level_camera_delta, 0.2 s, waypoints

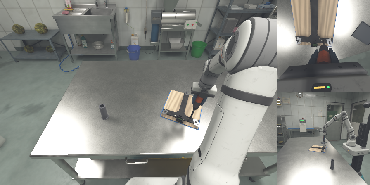R 329 552 506, 0 100 1, 96 0 -28, 36. Base. Head 0 43. Camera 731, 0 69 73, 100 0 0

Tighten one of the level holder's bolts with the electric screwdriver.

R501496499499500500464 B500500500
